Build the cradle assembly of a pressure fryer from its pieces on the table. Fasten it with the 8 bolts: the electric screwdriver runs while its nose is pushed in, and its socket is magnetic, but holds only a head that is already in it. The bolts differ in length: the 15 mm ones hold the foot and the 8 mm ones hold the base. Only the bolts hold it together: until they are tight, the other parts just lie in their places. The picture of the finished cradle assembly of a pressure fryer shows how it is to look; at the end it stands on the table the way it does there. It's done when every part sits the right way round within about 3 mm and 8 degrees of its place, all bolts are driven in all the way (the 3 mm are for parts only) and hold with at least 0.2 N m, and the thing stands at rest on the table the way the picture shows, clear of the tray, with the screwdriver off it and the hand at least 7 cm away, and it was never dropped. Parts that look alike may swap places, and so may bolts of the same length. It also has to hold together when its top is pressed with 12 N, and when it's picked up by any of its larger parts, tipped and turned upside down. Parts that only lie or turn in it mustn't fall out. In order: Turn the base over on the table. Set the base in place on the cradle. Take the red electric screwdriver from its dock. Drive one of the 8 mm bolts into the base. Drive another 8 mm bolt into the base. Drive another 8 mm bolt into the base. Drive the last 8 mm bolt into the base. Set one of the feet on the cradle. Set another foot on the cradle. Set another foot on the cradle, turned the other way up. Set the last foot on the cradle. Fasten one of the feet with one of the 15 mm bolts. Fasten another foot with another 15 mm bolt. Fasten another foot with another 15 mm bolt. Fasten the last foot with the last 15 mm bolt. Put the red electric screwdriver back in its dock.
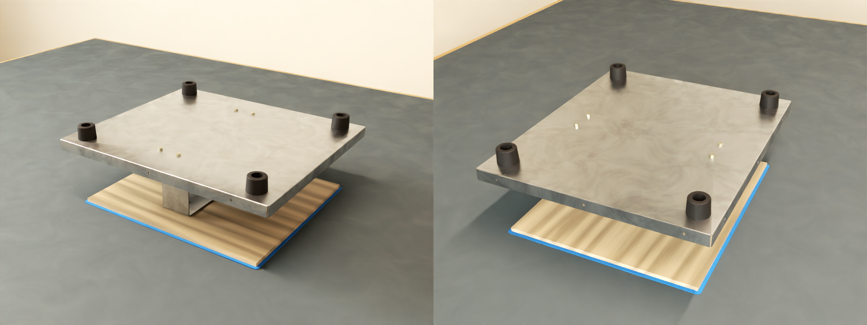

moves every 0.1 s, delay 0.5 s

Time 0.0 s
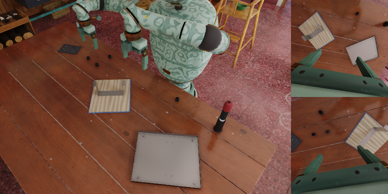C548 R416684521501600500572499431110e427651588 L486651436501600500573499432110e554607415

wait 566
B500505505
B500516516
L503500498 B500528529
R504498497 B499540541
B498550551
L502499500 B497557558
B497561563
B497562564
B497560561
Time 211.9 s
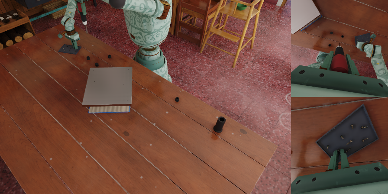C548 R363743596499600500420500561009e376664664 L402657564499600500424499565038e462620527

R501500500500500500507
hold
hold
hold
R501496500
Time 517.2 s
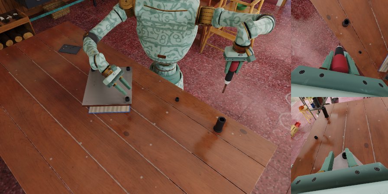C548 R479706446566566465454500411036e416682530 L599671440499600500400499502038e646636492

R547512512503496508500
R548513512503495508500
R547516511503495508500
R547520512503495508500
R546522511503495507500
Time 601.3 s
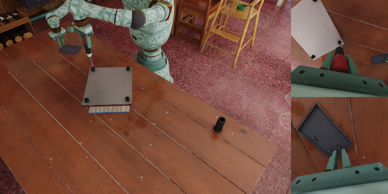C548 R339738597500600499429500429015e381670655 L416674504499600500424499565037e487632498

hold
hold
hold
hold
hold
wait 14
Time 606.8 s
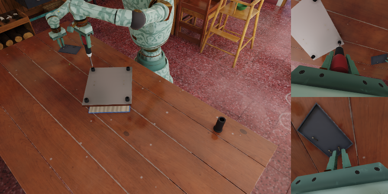C548 R339738597500600499429500429015e381670655 L416674504499600500424499565037e487632498

hold
hold
hold
hold
hold
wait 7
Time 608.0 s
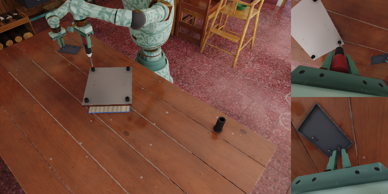C548 R339738597500600499429500429015e381670655 L416674504499600500424499565037e487632498

hold
hold
hold
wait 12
L501499501
R503501498500501500500 L501501501
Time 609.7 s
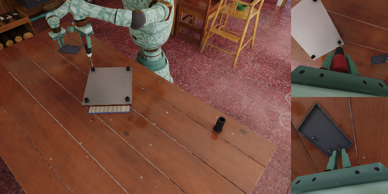C548 R339738597500600499429500429015e381670655 L416674504499600500424499565037e487632498

R506503495 L500504501
R508504493500502500500 L500505500
R507505494500503500500 L501505500
R505505497 L501503501
R502505499 L501501501
R501504500 L500500501
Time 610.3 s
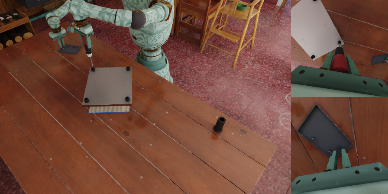C548 R339739596500600500429500430015e381671655 L416675504499600500424499565037e487633498

R501504500 L501500500
L501500500
R500501500
hold
L501499501
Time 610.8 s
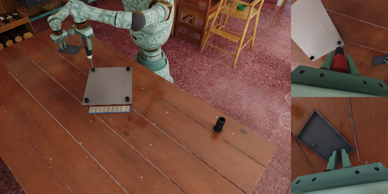C548 R342742594501600500427500432015e381673653 L415678504499600500424499565037e487635497

hold
L500500500
hold
hold
hold
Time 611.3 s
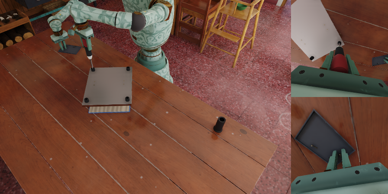C548 R342743594501600500427500432014e382673653 L416678504499600500424499565037e487635497

hold
hold
hold
hold
hold
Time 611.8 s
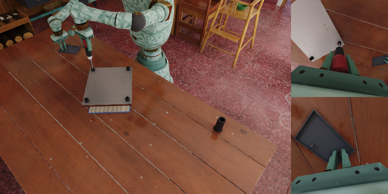C548 R342743594500600500427500432014e381673653 L415679504499600500424499565037e487635497

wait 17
L501499501
L501501501
L501502501
L501502501
hold
L501500500
hold
L502500499
L502500501
L501500502
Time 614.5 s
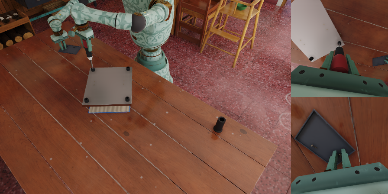C548 R342743594500600500427500432014e381673653 L416680504499600500424499565037e487636497

L499500503
L497500501
hold
L499500498
L501499498
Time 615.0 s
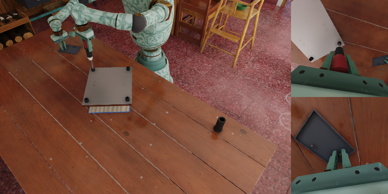C548 R342743594500600500427500432014e382673653 L416680504498600500424499565037e488636497

L502500499
hold
L501500501
L500500501
hold
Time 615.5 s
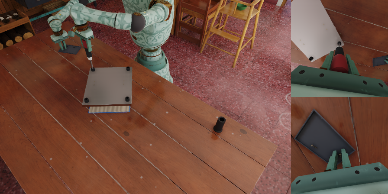C548 R342743594500600499427500432015e382673653 L415681504499600501424499565037e487636497

hold
hold
hold
hold
hold
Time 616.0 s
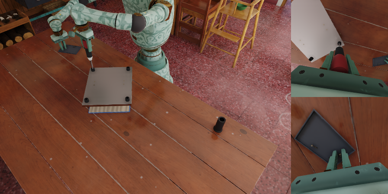C548 R342743594500600499427500432015e382673653 L415681504499600500424499565037e487636497

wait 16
R501500501500500500497
L500501500
L500503500
R500500500500500500497 L500504500
L500504501
R500500500500500500497 L500504501
L500504501
hold
R500499500 L501503501
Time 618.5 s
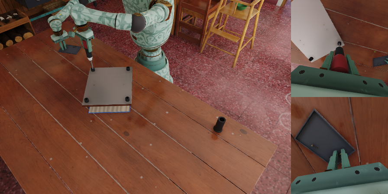C548 R342743594500600499427500432007e381673653 L415681504499600500424499565037e487636497

R500496500
R502492500 L501504500
R507491496e501499501
R511494493 L500504501e499507499
R511499493
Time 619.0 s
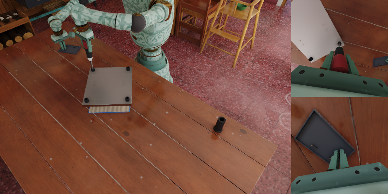C548 R342743594500600499427500432006e381673653 L415682504499600500424500565037e487637497

R507504496 L501504500
R503506498
R501506499500500500509
R500504500
R500501500 L501504500
